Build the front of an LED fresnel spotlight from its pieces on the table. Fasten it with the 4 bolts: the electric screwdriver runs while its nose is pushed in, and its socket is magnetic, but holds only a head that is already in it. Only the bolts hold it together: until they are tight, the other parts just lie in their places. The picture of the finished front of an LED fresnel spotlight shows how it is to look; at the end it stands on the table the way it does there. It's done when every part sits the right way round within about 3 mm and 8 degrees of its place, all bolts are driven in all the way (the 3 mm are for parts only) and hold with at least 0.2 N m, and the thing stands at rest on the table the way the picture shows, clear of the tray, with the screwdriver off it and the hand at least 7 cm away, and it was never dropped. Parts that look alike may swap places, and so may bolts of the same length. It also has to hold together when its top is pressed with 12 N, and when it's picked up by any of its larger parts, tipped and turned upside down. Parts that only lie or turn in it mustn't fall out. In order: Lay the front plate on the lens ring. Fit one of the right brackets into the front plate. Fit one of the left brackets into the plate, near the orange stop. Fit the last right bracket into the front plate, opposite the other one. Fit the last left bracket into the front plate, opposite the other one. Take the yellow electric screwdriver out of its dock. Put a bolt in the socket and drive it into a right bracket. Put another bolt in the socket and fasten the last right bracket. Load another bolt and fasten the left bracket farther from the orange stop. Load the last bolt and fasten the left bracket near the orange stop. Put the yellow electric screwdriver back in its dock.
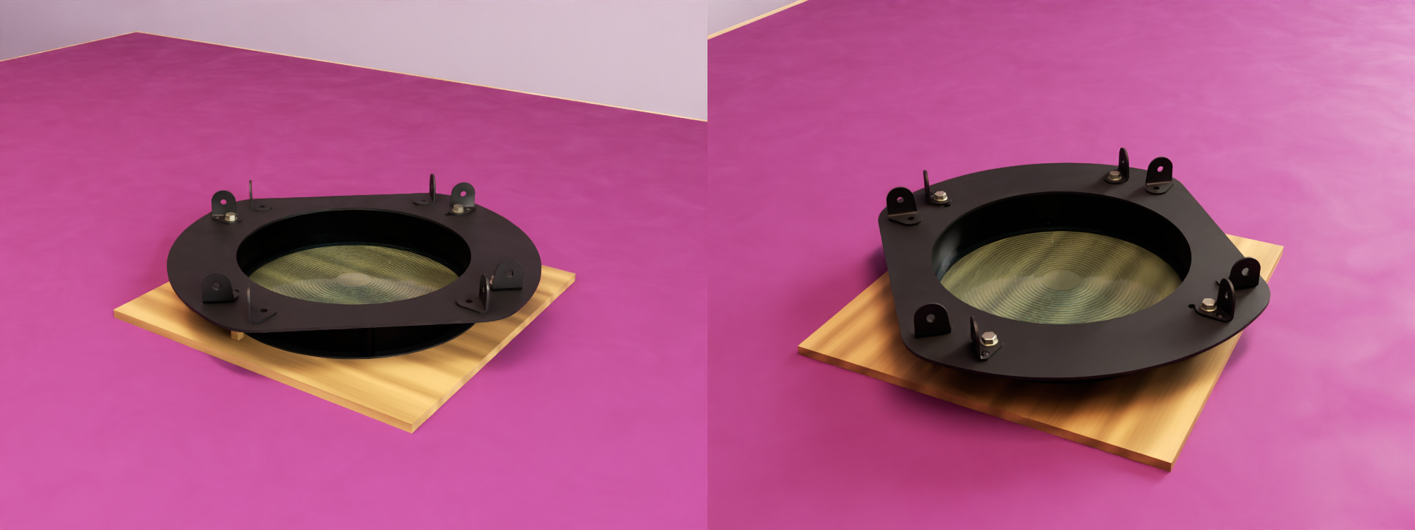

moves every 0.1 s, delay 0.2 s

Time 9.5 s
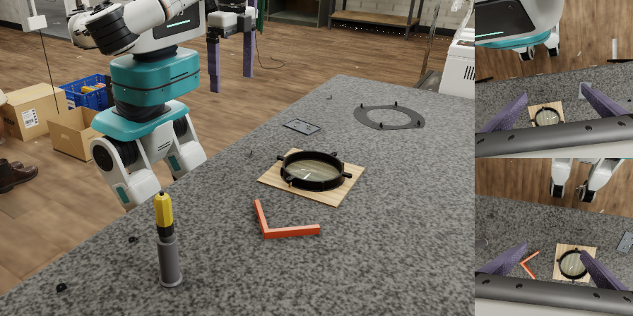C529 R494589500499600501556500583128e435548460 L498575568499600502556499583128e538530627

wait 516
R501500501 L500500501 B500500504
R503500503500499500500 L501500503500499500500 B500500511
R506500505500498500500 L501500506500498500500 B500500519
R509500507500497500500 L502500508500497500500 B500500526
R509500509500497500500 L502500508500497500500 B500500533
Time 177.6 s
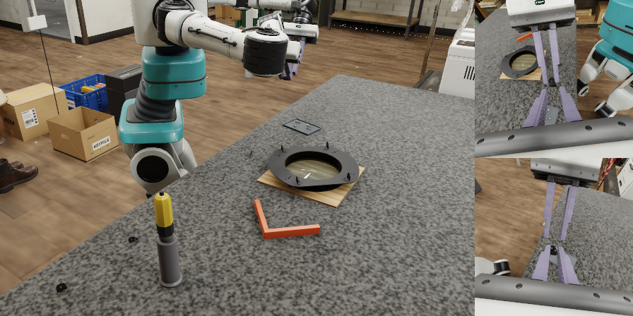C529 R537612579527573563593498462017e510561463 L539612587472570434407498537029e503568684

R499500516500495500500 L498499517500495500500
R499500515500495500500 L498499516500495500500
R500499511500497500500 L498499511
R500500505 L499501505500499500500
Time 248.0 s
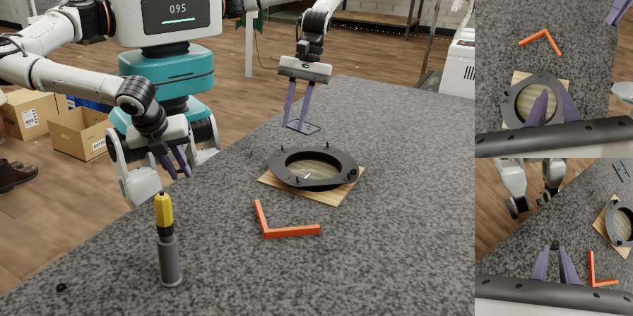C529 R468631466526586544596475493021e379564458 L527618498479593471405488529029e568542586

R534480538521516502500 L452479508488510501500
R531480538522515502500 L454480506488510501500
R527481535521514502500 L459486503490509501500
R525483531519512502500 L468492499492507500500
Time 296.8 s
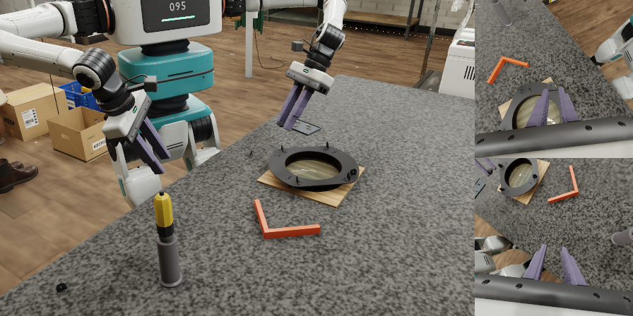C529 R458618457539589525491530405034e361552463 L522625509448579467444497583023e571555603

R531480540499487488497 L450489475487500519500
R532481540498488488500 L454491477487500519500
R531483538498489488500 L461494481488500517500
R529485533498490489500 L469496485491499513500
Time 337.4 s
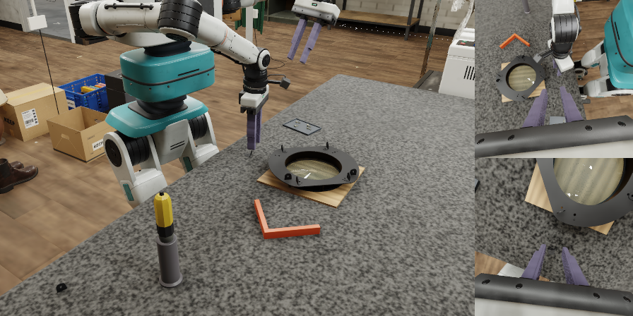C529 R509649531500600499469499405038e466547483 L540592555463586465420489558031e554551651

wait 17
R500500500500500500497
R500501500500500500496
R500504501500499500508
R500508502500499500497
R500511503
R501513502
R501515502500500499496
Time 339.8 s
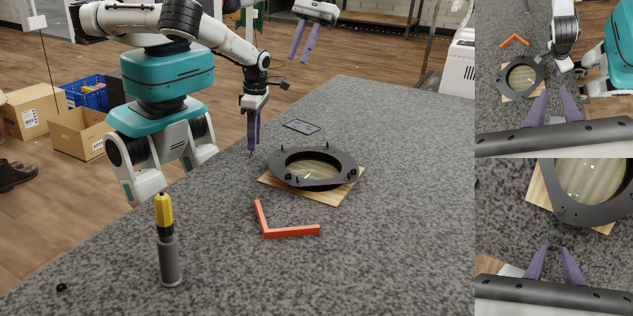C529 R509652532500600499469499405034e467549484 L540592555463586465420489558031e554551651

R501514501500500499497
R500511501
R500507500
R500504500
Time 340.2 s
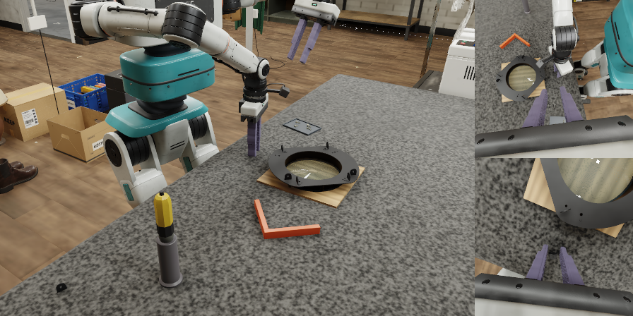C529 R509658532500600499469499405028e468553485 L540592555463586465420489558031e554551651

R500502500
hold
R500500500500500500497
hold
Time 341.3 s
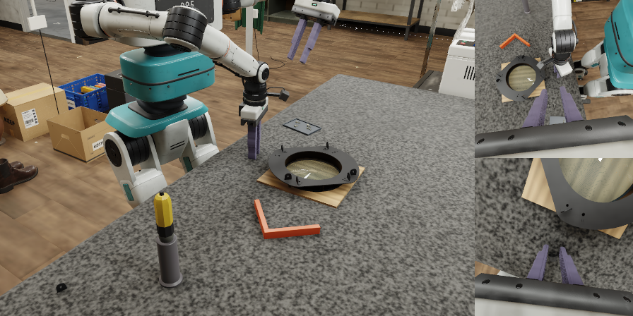C529 R509659532500600499469499405026e468553485 L540592555463586465420489558031e554551651

R500500500500500500497
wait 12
L500500500500500500497
R500497500 L500500500500500500508
R500492500
R501485500
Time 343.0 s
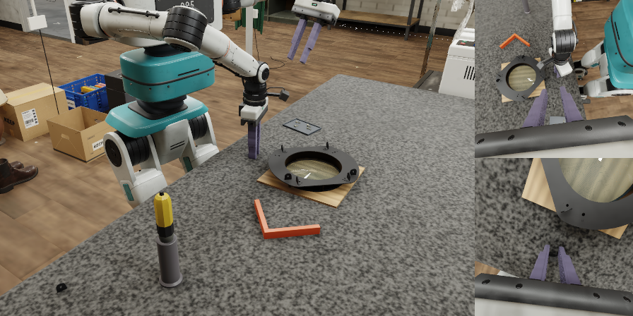C529 R509659532500600499469499405021e468553485 L540592555463586465420489558031e554551651

R502480499501501500500
R502477497503504500500
R501476495505508499500
R500478493508513498500
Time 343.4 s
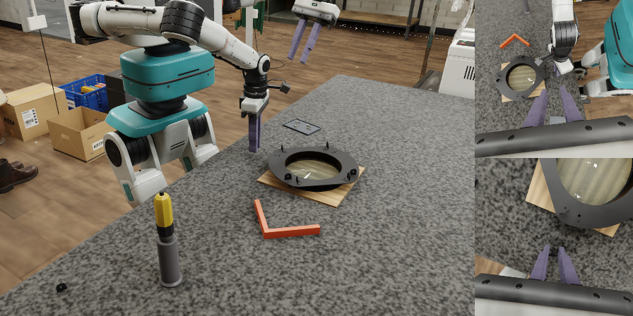C529 R510651532501600501467501406021e466549482 L540592555463586465420489558031e554551651

R498482491511518499500
R498485490513520499500
R498487489514521499500
R498486488514522500500
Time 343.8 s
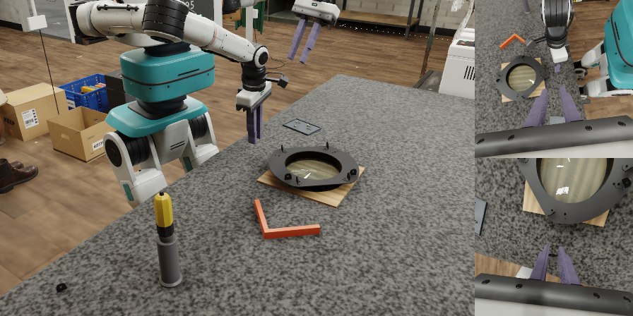C529 R509643528505599515445516418021e457546471 L540592555463586465420489558029e554551651

R498486487515522502500
R498486488516521503500 L497501496500499499500
R498486488516521504500 L492503492499498499500
R497485488516520505500 L486505484499497499500
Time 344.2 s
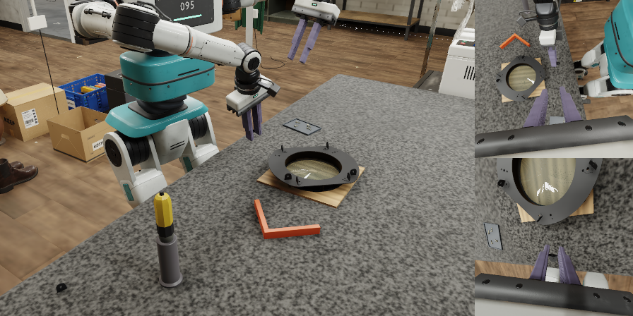C529 R508637523512593534422530446021e443549460 L540593555464586465419490558029e554551651

R497483487516520505500 L482506476498495499500
R497484486517519506500 L474508467497493499500
R497485486518518508500 L468509461497492499500e512492473
R498486486518518509500 L467510459497492499500
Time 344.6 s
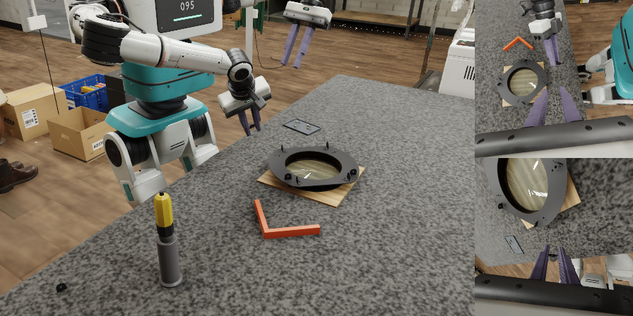C529 R507630517518584552408533480021e429553453 L532595545468586460415492552029e557550645

R498485487518517509500 L469510460496492499500
R499484487518516510500 L469512461495492499500
R498485487518515511500 L469512463495492499500
R498486489516513510500 L473513468496493500500
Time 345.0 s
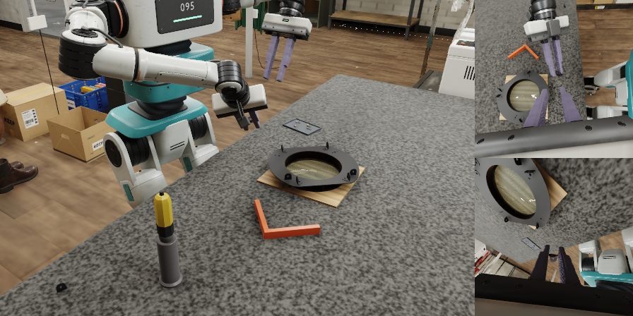C529 R506623512523570567403520513021e420559450 L518600527475584453409496542029e562547629

R498488491514511509500 L478514473497495500500e503496463
R499492494511508506500 L486514480498496500500
R500495495507505504500 L494514486
R500497498503502502500 L498511492
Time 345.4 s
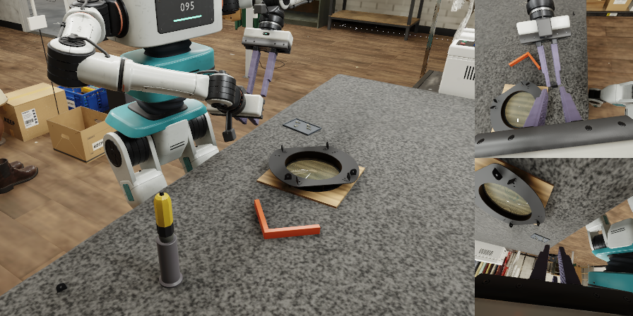C529 R505618508527558577405503532021e415562450 L508606515479583448406498534029e564546613

R500499500 L499507496
L499503498
L500501499
hold
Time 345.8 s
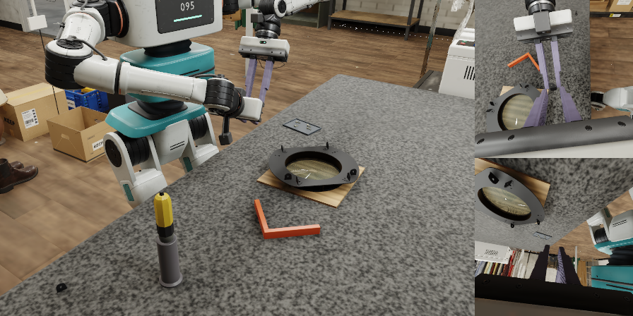C529 R505617507528556578406500533021e414563449 L507610513480582447406498534029e564547609

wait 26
L500501500500500500497
L499501498
L499503497
L499504496
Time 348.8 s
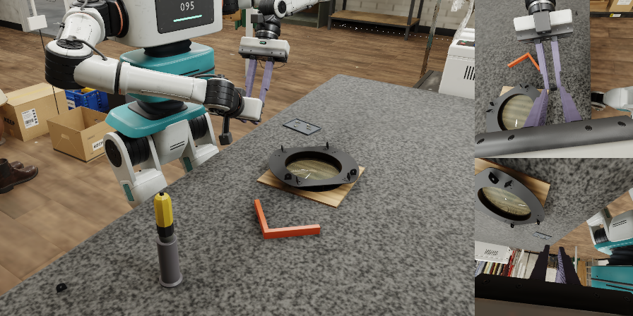C529 R505617507527557578406500533021e414563449 L508610513480582447406498534027e564548609

L499505495
L498507494
L498508494
L498506495
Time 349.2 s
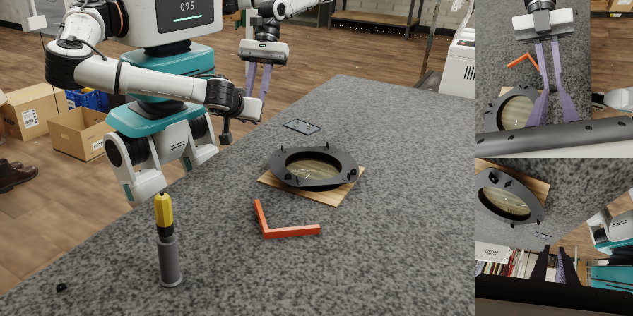C529 R505617507527557578406500533021e414563449 L507612511480582447406498534026e564549606

L499504497499499501500
L499502498
L499501499500500500500
hold
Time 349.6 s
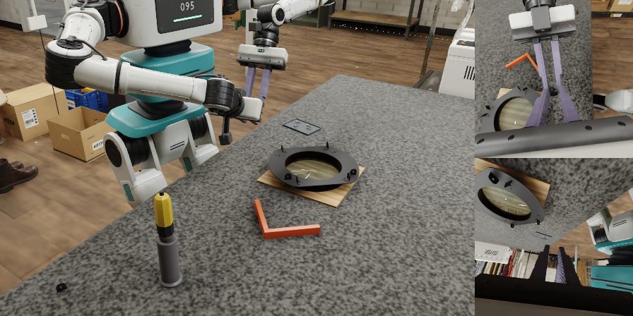C529 R505617507527557578406500533021e414563449 L506614509480582446406498533026e564550605

hold
L501500500500500500497
hold
hold
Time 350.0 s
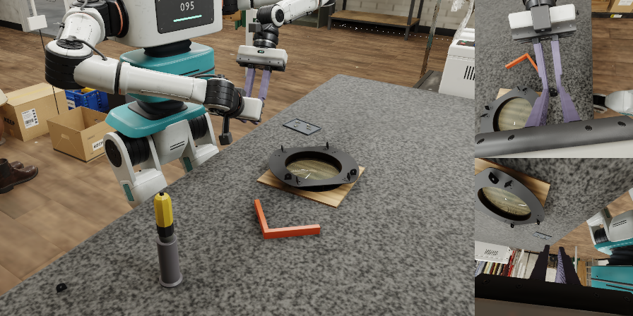C529 R505617507527557578406500533021e414563449 L506615509480582447406498533026e564550604

L500500500500500500497
hold
L500500500500500500497
hold
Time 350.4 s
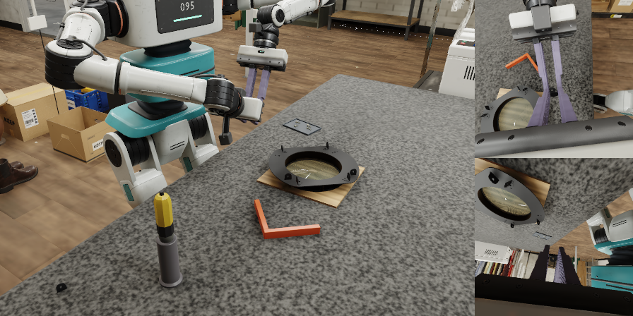C529 R505617507527556578406500533021e414563449 L506615509479582447406498533020e564550604

L500500500500500500497
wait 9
R500500500500500500508
hold
hold
hold
hold
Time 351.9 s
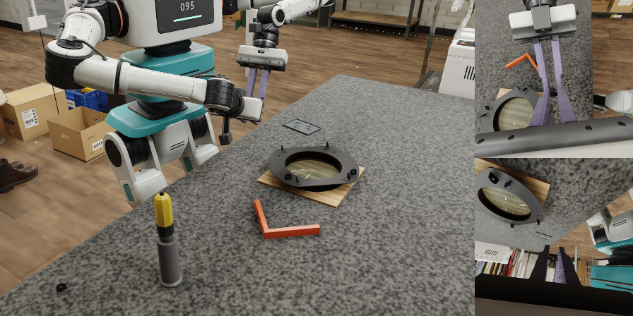C529 R505617507528557578406500533029e414563449 L506615509479582447406498533018e564550604

hold
R500499499
R499498498
R498497496
R497494492
R497493489
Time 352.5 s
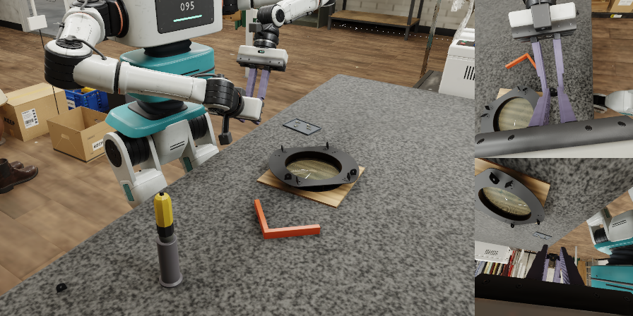C529 R505617506527557578406500533029e414562449 L506615509479582447406498533018e564550604

R497493489
R498494491
R498495494
R498498497
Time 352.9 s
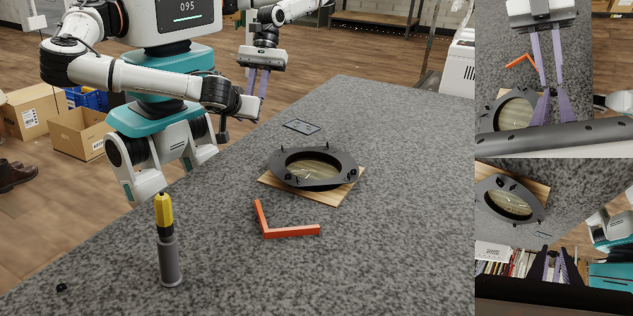C529 R503614502528556578406500533029e412561449 L506615509479582447406498533018e564550604

hold
R500500499
hold
hold
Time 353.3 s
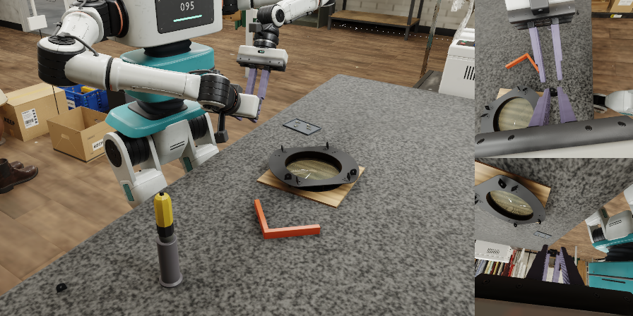C529 R503613501528556578406500533029e412561449 L506615509479582447406498533018e564550604

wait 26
R498499497 L502503501502499500500
R496497492 L505507502505497500500
R490495483497499499500 L510514505509494500500
R483495476495498498500 L515521507514491500500
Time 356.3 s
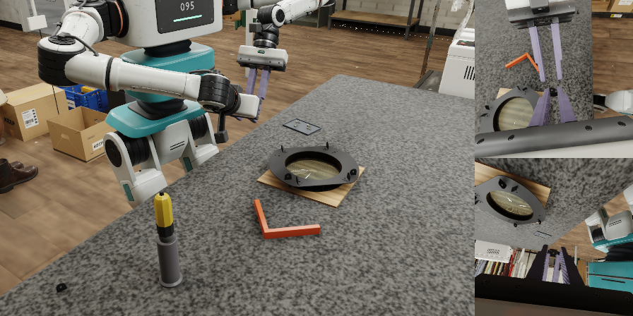C529 R502613500527557578406500533029e411560449 L507615509480583448405497532018e564550603

R475498471492496498500 L520527508518488499500
R469502466490494497500e477488499 L522529508520486498500
R465504463488493497500 L524530508521485497500
R463505463488493497500 L524531509521484496500
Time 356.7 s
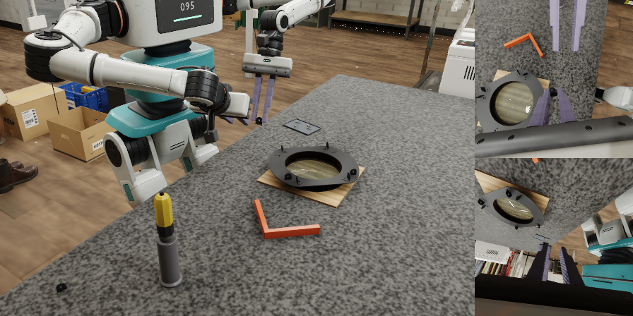C529 R494611489526563573404506529029e402557448 L514625512487593466402492516018e563550595

R463507464487492497500 L521528509518486496500
R464508465487492497500 L517523507515488496500
R465510465488492498500 L513517506511491496500e493501481
R466512463488492498503 L508511504507494497500
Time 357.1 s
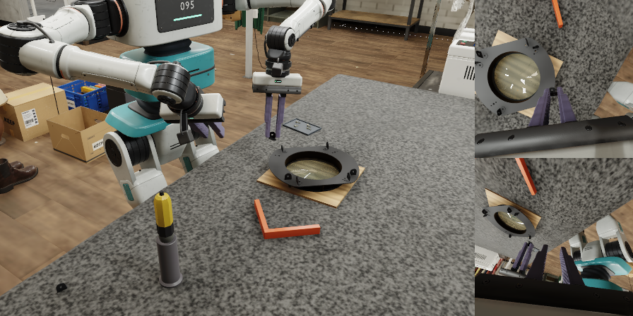C529 R478614473522574563403516516029e390554449 L524638516496600492400496493018e560552584

R466512462488491498500 L504505502
R465511461488491499509 L501502501
R465512461488491499500
R466514461488491499500
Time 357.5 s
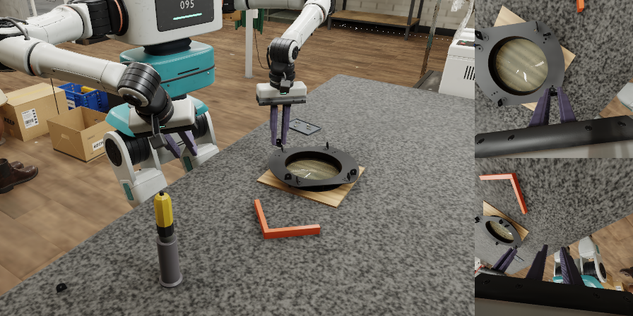C529 R463619457518584552402521501038e382554451 L526642517500600501401500485018e558552581

R466515463488491500500
R466516464488491500500
R466517465488491500500
R466518465489491501500
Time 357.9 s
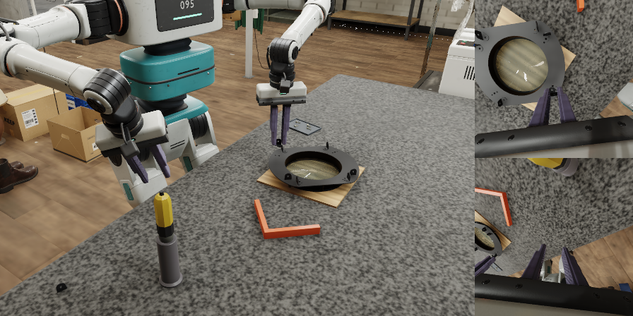C529 R448624440513591538404521484038e375554453 L527642517500600501401500485018e559552581

R467517466489490501500
R468516466489490501500
R468517465489491502500
R466520464489491502500
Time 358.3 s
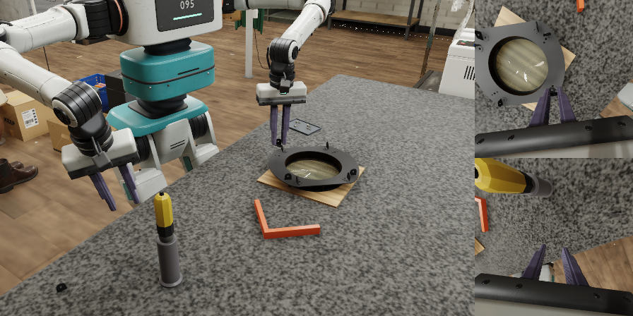C529 R433632425508597525407517467038e370556455 L527642517500600501401500485018e559552581

R467521464490490502500
R468520464490490502500
R472518468491492503500
R475516473492493503500
